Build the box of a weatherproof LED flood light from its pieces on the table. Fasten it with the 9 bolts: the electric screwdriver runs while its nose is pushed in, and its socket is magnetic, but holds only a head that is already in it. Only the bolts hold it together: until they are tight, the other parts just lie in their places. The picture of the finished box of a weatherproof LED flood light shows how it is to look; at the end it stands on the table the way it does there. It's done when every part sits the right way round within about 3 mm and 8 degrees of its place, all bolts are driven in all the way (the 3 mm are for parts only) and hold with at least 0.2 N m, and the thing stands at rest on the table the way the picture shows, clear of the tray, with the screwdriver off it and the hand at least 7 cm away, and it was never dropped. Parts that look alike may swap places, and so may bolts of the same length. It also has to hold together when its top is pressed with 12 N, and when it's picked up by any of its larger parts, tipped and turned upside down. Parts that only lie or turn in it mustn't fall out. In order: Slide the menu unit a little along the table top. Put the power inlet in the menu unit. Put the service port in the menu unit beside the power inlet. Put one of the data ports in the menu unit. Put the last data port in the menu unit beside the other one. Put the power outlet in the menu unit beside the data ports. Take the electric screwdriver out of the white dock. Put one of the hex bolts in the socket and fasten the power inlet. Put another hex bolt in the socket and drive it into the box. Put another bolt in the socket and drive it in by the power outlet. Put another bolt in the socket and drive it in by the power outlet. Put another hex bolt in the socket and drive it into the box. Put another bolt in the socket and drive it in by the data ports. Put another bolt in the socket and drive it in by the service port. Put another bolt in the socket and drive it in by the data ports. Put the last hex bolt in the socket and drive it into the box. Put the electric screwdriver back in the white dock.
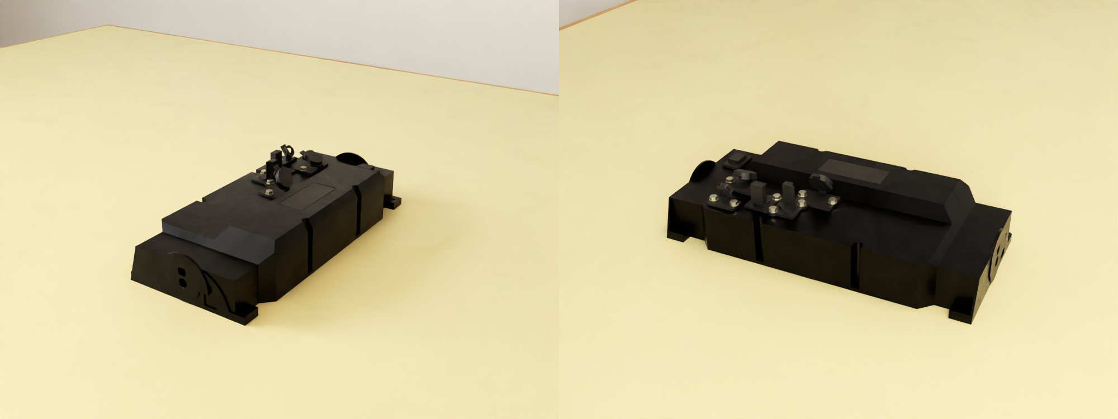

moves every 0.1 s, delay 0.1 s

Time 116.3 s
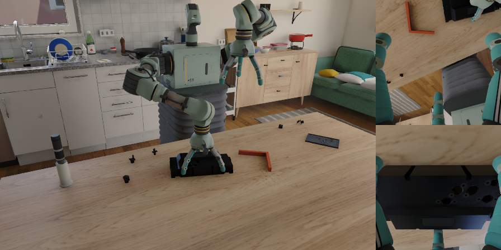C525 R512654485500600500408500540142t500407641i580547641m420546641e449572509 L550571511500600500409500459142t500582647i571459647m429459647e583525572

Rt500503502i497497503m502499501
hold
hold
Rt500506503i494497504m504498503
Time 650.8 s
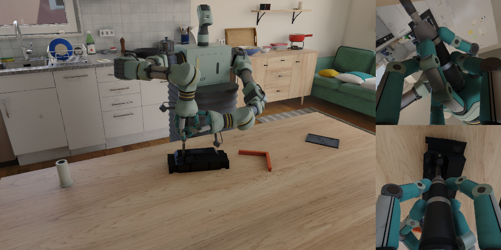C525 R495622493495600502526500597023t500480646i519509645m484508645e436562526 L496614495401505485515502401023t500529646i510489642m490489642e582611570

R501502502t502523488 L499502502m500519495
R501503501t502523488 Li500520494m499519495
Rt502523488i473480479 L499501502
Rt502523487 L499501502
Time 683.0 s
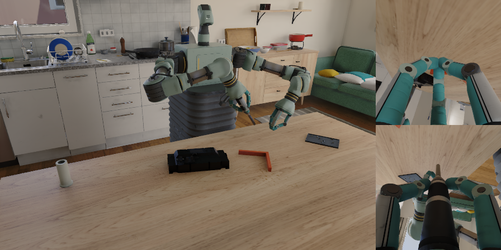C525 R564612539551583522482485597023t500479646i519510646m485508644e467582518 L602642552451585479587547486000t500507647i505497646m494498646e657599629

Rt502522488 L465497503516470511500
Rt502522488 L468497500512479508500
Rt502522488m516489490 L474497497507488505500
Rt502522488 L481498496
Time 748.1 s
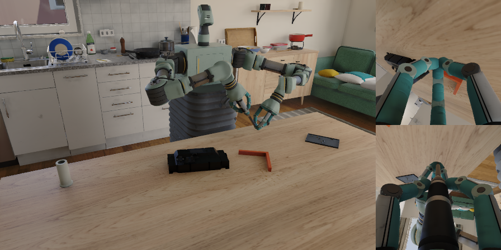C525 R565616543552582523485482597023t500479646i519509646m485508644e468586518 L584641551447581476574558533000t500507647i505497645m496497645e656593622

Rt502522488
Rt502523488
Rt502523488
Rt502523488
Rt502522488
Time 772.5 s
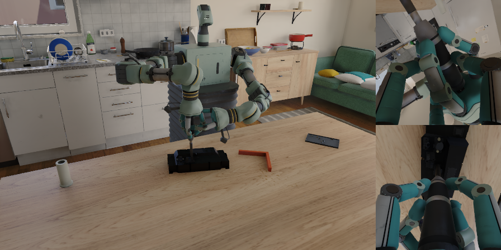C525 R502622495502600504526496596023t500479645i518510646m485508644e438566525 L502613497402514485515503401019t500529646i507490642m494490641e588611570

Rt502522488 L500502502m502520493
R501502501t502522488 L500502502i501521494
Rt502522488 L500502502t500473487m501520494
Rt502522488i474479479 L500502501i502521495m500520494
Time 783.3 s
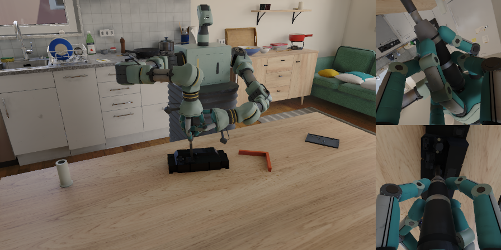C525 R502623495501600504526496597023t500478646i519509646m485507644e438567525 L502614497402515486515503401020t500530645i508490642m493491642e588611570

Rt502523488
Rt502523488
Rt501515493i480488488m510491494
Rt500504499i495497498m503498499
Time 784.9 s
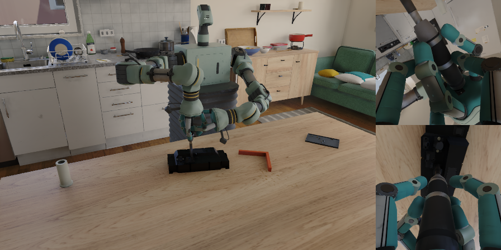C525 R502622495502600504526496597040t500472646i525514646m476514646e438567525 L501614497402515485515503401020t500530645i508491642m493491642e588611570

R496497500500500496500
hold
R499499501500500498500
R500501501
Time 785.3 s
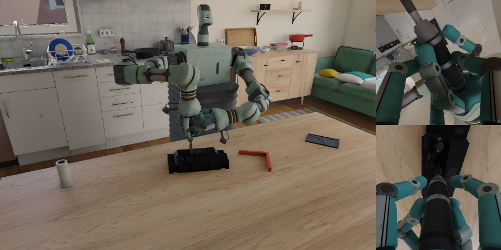C525 R501622495505600504526495597041t500471646i525514646m476514646e436567525 L501614497402515485515503401020t500530645i508491643m493491642e588611570

R501502501
R501502501
hold
hold
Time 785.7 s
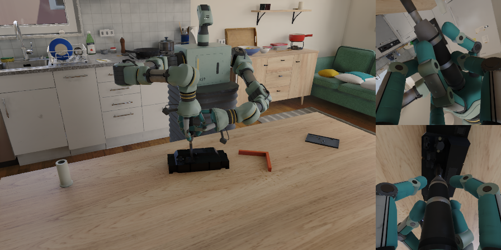C525 R501623495506600504526494596041t500471646i525514646m476514646e435568526 L502614497402515485515503401020t500530645i508491643m493491642e588611570

Rt500506500i495498500m504498500
Rt500507500i494497500m505497500
Rt500507498i490495497m509495497
Rt500515493i479488489m520489490
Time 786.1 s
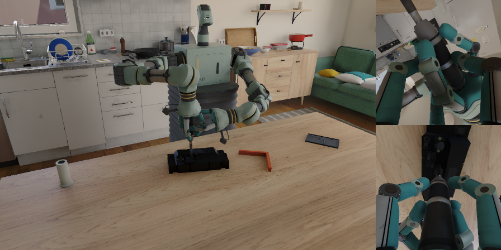C525 R501623495506600504526494596032t500477647i521512647m479512646e435568526 L502614497402515485515503401020t500530645i508491643m493491642e588611570

Rt500523488i472484481m528484482
Ri473484482m524486485
hold
R500499502
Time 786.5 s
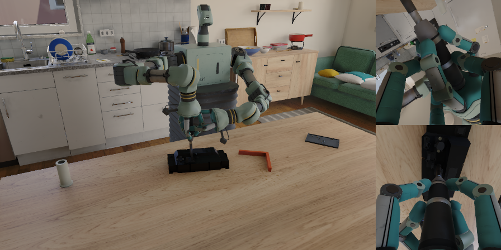C525 R501623495506600504526494596023t500479645i518511645m485509644e436568526 L502614497402515485515503401020t500530645i508491643m493491642e588611570

hold
R500498501
hold
R500497501
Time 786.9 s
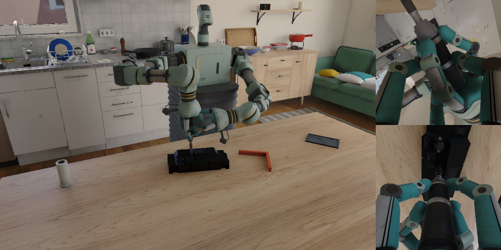C525 R501623495506600504526494597023t500479645i518511645m485509644e435568526 L502614497402515486515503401020t500530645i508491643m493491642e588611570

hold
Ri474484483
hold
hold
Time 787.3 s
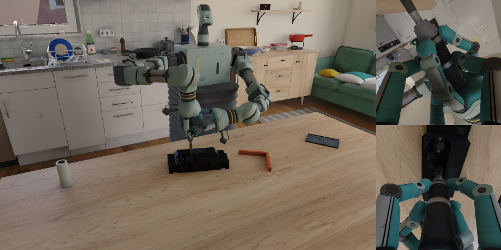C525 R501623495506600504526494597023t500479645i518511645m485509644e435568526 L501614497402515486515503401020t500530645i508491643m493491642e588611570

Ri474483482
hold
Lt500485495i501510498m502509497
Lt500499500i499500500m501500500
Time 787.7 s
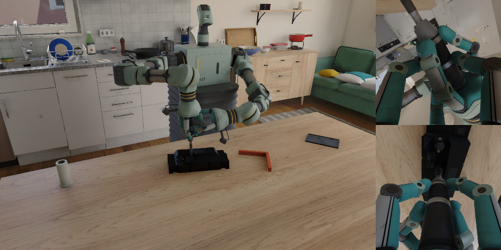C525 R501623495506600504526494596023t500479645i518510645m485509644e435568526 L501614497402515486515503401020t500530645i508491643m493491642e588611570

Lt500502500i501499500m499499500
Lt500503500i503499500m497499500
Lt500503499i505499500m496499500
Lt500507500i514494502m486495502
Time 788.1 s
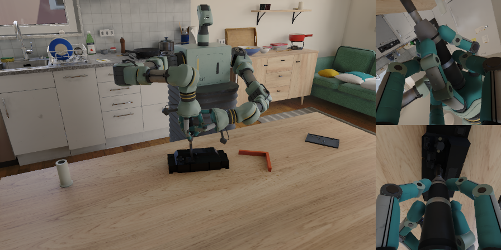C525 R501623494506600504526494596023t500479645i518510645m484509644e435568526 L502614497402515485515503401024t500533646i509489642m492489642e588611570

Rm523486484 Lt500507500i519493503m479493503
Lt500504501i516494503m482494503
Lt500499501i510497502m489496502
Lt500496501m495499502
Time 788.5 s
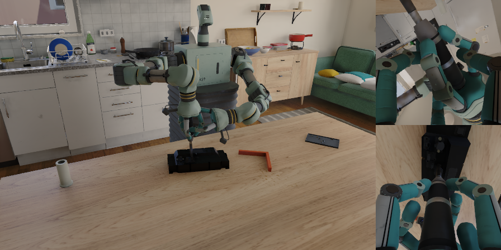C525 R501623495506600504526494596023t500479645i518510645m484509644e435568526 L502614497402515485515503401052t500539646i527483645m473483645e588611570

Li503500501
Ri475482482
Lm499500500
hold
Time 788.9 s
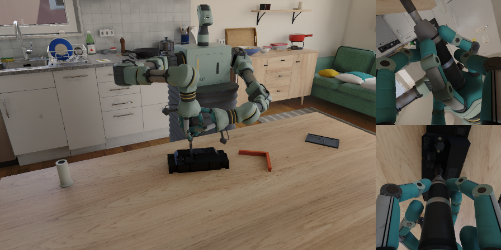C525 R501623495506600504526494596023t500479645i518510645m484509644e435568526 L502614497402515485515503401054t500535647i530483646m470483647e588611570

hold
hold
hold
hold
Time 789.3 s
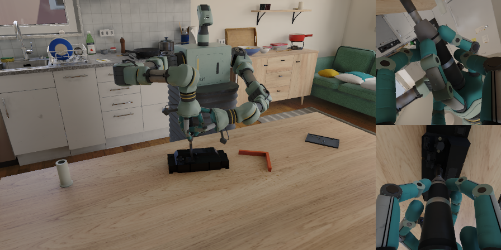C525 R501623495506600504526494596023t500479645i518510645m484509644e435568526 L501614497402515485515503401054t500535647i530483647m470483647e588611570

hold
L501498502
R500499502 L503497502
L506497503
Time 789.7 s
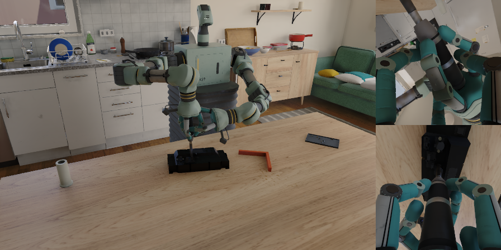C525 R501623495506600504526494596023t500479645i518510645m484509644e435568526 L502614497402515486515503401054t500535647i530483647m470483647e588611570

L510496504
L513497505
R501499501 L515496504
L518496504
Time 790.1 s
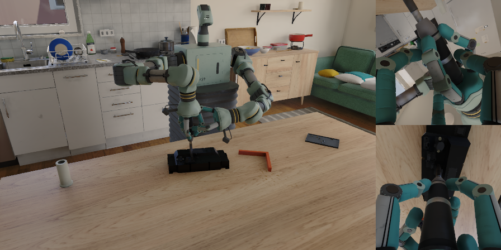C525 R501623495506600504526494596023t500479645i518510645m484509644e435568526 L505613497402515485515503401054t500535647i530483647m470483647e590611571

L526495505
R500499501501500500500 L534494506
R499499499502500499500 L540492507
R497500497504500497500 L538492507
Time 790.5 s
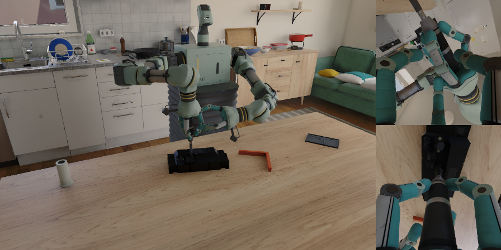C525 R501623494506600505526494596023t500479645i518510645m485509644e435568526 L514612498402515485515503401054t500535647i530483647m470483647e596611572

R494500494507500495500 L529494506
R491501491510500493500i475482482 L518496504
R490502489512500491500
R490503488512500491500 L503498502
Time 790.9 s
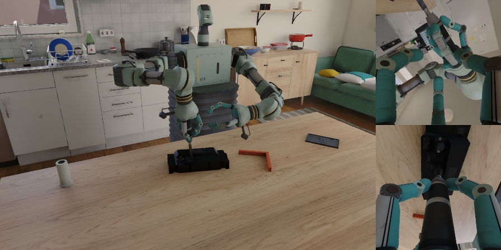C525 R499623492512598514525484595023t500479645i518510645m485509644e435569526 L523611500402515485515503401054t500535647i530483647m470483647e604610575

R491503489512500491500
R492503490510500493500
R494502493508500494500
R495500495506500496500
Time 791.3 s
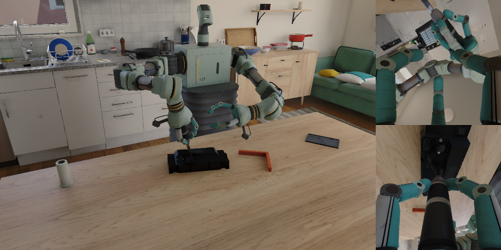C525 R496624488523594527522468592023t500479645i518510645m485509644e435571525 L524611500402515485515503401054t500535647i530483647m470483647e604610575

R497497498
R499493499
R500487501499500501500
R501483502498500501500
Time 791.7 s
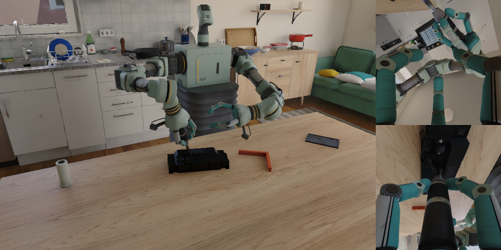C525 R495624487525592531521463591023t500479645i518510645m485508644e436572525 L524611500402515485515503401054t500535647i530483647m470483647e604610575

R502480504497500502500i475481482
R503482504497500502500
R502486504498500502500
hold
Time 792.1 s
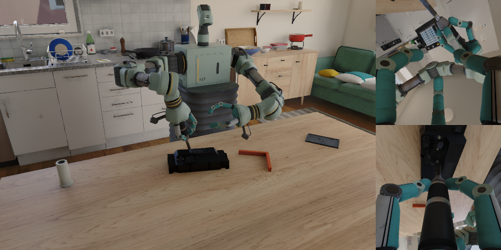C525 R496619487524593528522467592023t500479645i518510645m485508644e436569525 L524611500402515485515503401054t500535647i530483647m470483647e604610575

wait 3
Rt501521489
Rt501521489
Rt501521489
Rt501521489
hold
hold
Rm522486485
Rt501522489
Rt501522489
Rt501522489
Rt501522489
Rt501522489
Rt501522489
Rt501522489
Rt501522489
Rt501522489
Rt501522489
Rt501522489
Rt501522489m521486485
Rt501522488
Rt501522488
Rt501522488
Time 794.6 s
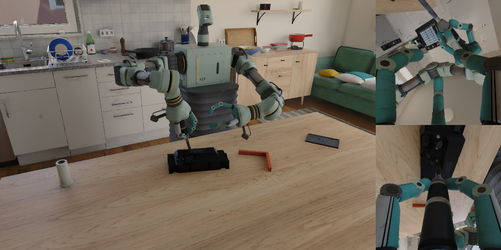C525 R496618487523593528522467592023t500479645i518510645m485508644e436568525 L524611500402515485515503401054t500535647i530483647m470483647e604610575

Rt501522488
Rt501522488
Rt501522488
Rt501522488
Rt501522488
Rt501522488
Rt501522488
Rt501522488
Rt501522488
Rt501522488
Rt501522488
Rt501522488
Rt501522488i475482482
Rt501522488
Rt501522488
Rt501522488
Rt501522488
Rt501522488
Rt501522488
Rt501522488
Rt501522488
Rt501522488
Rt501522488
Rt501522488m520486486
Rt501522488
Rt501522488
Rt501523488
Rt501523488
Rt501523488
Rt501522488
Rt501523488
Rt501523488
Rt501523488
Rt501523488
Rt501523488i475481482
Rt501523488
Rt501523488
Rt501522488
Rt501522488
Rt501523488
Rt501523488
Rt501523488
Rt501522488
Rt501522488
Rt501523488
Rt501523488
Rt501523488
Rt501522488
Rt501522488
Rt501523488
Rt501523488
Rt501523488
Rt501522488
Rt501522488
Rt501523488
Rt501523488
Rt501523488
Rt501522488
Rt501522488
Rt501523488
Rt501523488m519487487
Rt501523488
Rt501522488
Rt501523488
Rt501523488
Rt501523488
Rt501522488
Rt501522488
Rt501523488
Rt501523488
Rt501523488
Rt501523488
Rt501523488
Rt501522488
Rt501522488
Rt501523488
Rt501523488
Rt501523488
R501497502499499500500t501523488i474481481 L500497502
R501494502496497501500t501523488 L499492502500499500500
R501490502492493503500t502522488 L497487503500497499500
R501484503487488506500t502522488 L494481503500493499500
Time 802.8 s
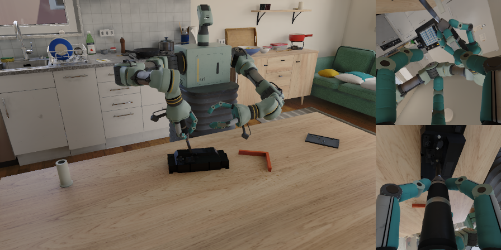C525 R496617487522594526521469593023t500479645i518510645m484508644e436568525 L523610500402515485516503401054t500535647i530483647m470483647e604610575

R501480504483483509500t502523488 L490478504499489498500
R502477504481480511500t502523488 L486476504499485499500
R502477504482480511500t502523488 L483477504499482499500
R502481503486484510500t502522488 L482478503499482501500e508499503
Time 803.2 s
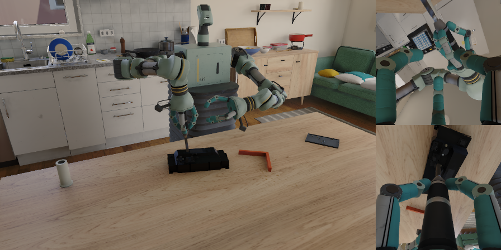C525 R496612488508599511504489599023t500479645i518510645m484508644e436562526 L520603500405517472529502404054t500535647i530483647m470483647e608610576

R501486501490489507500t502523488 L483480503498483502500
R501492501495494504500t502523488 L487484503498487503500
Rt502523488 L492488503499491502500
Rt502523488 L496493503
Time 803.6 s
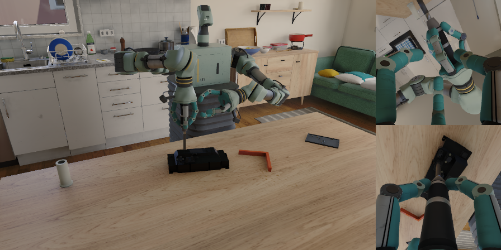C525 R496608487500600500491500600023t500479645i518510645m484508644e437557527 L515597500412514455546501411054t500535647i530483647m470483647e611608577

Rt502523488
Rt502523488
Rt502523488i474480481
Rt502523488
Rt502523488
Rt502522488
Rt502522488
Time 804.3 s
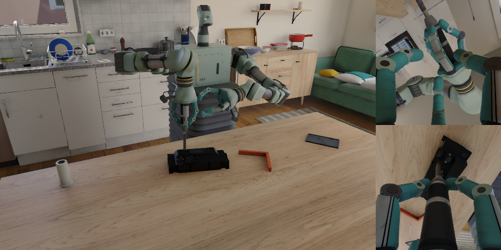C525 R496608487500600500491500600023t500479645i518509645m484508644e437557527 L514596500413514452548501412054t500535647i530483647m470483647e612607577

Rt502522488
Rt502523488
Rt502523488
Rt502522488m518487487
Rt502522488
Rt502522488
Rt502522488
Rt502522488
Rt502522488
Rt502522488
Rt502522488
Rt502522488
Rt502522488
Rt502522488
Rt502522488
Rt502522488m519488488
Rt502522488
Rt502523488
Rt502523488
Rt502523488
Rt502523488
Rt502523488
Rt502522488
Rt502522488
Rt502523488
Rt502523488m518488488
Rt502523488
Rt502522488
Rt502522488i475479481
Rt502523488
Rt502523488
Rt502522488
Rt502522489
Rt502522488
Rt502523488
Rt502523488
Rt502522488
Rt502522489
Rt502522488
Rt502523488
Rt502523488
Rt502522488
Rt502522489
Rt502522488
Rt502523488
Rt502523488
Rt502522488
Rt502522488
Rt502522488
Rt502523488
Rt502523488
Rt502522488i474479480
Rt502522488
Rt502522488
Rt502522488
Rt502522488
Rt502522488
Rt502522488
Rt502522488
Rt502522488
Rt502522488
Rt502522488
Rt502522488 L498499501
Rt502522488 L495499499
Rt502522488 L488500496
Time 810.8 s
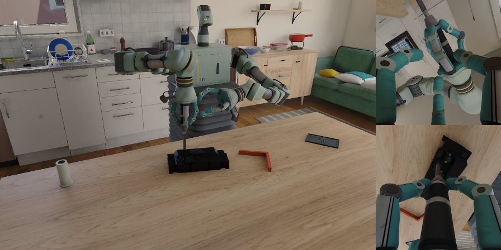C525 R496608487500600500491500600023t500479645i518509645m484508644e437557527 L514596500413514452548501412054t500535647i530483647m470483647e612607577

Rt502522488 L482501493
Rt502522488 L476502490
Rt502522488 L472502488
Rt502522488 L472501487
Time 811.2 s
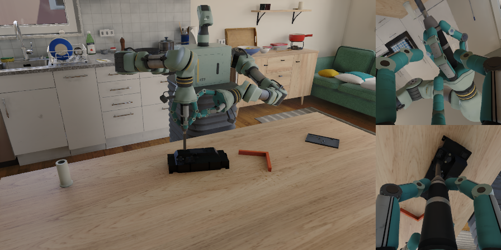C525 R496608487500600500491500600023t500479645i518509645m484508644e437557527 L509597497413514453548501412054t500535647i530483647m470483647e607607575

Rt502522488 L475501487
Rt502522488 L480501489
Rt502522488 L484501492
Rt502522488 L489500495
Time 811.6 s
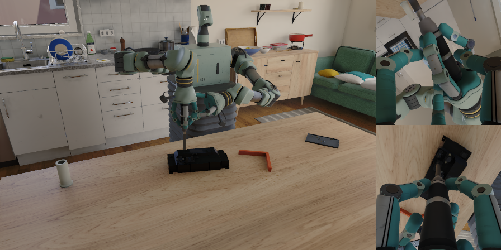C525 R496608487500600500491500600023t500479645i518509645m484508644e437557527 L499598492413514453548502412054t500535647i530483647m470483647e597607571

Rt502522488 L492500498
Rt502522488 L496499499
Rt502522488
Rt502522488
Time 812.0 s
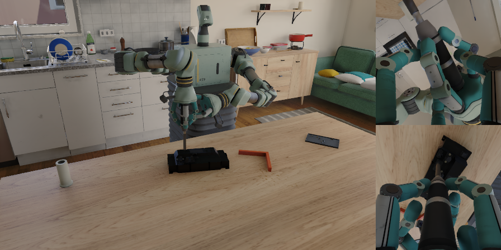C525 R496608487500600500491500600023t500479645i518509645m484508644e437557527 L496599490413514453548501412054t500535647i530483647m470482647e593607570

Rt502522488 Lt500498500i498501500m501501500
Rt502522488 Lt500495499i495503499m505503499
Rt502522488 L499498502t500487496i484509495m515509495
Rt502522488 Lt500479492i474514488m525515488
Rt502523488 Lt500501501i502498501m498499501
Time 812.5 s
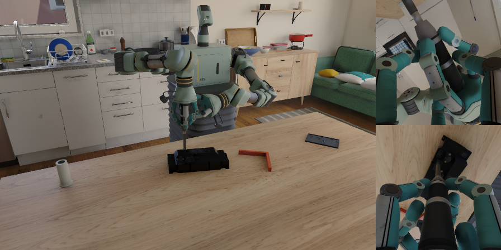C525 R496608487500600500491500600023t500479645i518509645m484508644e437557527 L496599490413514452548501412043t500530646i525486646m475485646e593606569

Rt502523488 L500499503t500504502i510495504m491497504
Rt502522488 Li516495505m485496505
Rt502522488 Lt500503501i509497502m488497503
Rt502522488 Lt500498500i499501500m500501500
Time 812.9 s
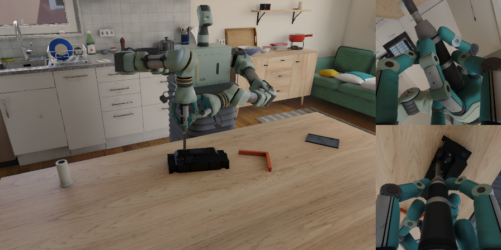C525 R496608487500600500491500600023t500479645i518509645m484508644e437557527 L496599490413514452548501412046t500532647i526485647m474485647e593606569

Rt502522488 Lt500489500i489506500m511506500
Rt502522488 L500498502t500495498i493503498m508504497
Rt502523488 Lt500488495i486508494m516508493
Rt502523488 Lt500480490i479513487m523514486
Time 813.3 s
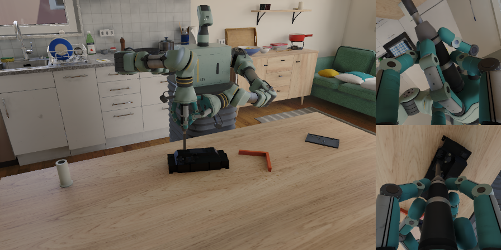C525 R496608487500600500491500600023t500479645i518509645m484508644e437557527 L496599490413514452548501412039t500529648i523487647m476486648e593606569

R500498501t502523488 Lt500475488i477515485m525516484
Rt502523488m518489488 Lt500475488i483513489m518516488
Rt502522488 Lt500472487i487515491m511516492
Rt502523488i475478480 L500498502i490516492m507516494
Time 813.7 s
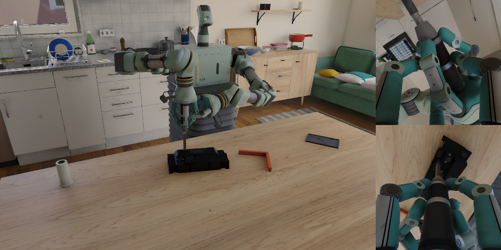C525 R496608487500600500491500600023t500479645i518510645m484508644e437557527 L496599490413514452548501412023t500528646i511489641m491489641e592606569

Rt502523488 Lt500473488i492516493m506517494
Rt502523488 Li492517492m506518493
Rt502522488i475479481 Li493517492
Rt502522488 Li493518492m505518493
Rt502522488i475478480 Li494518492m504519493
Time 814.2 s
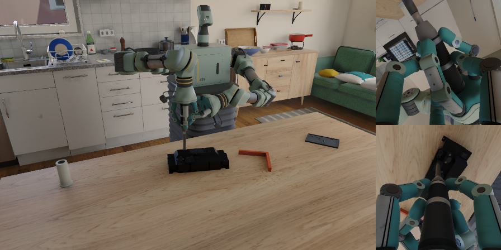C525 R495608487500600500491500600023t500479645i518509645m484508644e437557527 L495599489413514452548501412023t500529646i510489642m490489642e592606569

Rt502523488 Lt500472487i495518493
Rt502523488 Lm503519494
Rt502522488 Li496518493m502519494
Rt502522488 Li497519493m501519494
Rt502522488 Lt500472486i498519493m501520494
Rt502522488 Lm500520494
Rt502522488 Lt500471486i499519494m499520495
Rt502522488 L500498502i499520494
Rt502522488
Rt502522488 Li500520494
Rt502522488
Rt502522488
Rt502522488
Rt502522488
Rt502522488 Lt500471485
Rt502522488 Lm499520495
Rt502522488
Rt502522488
Rt502522488
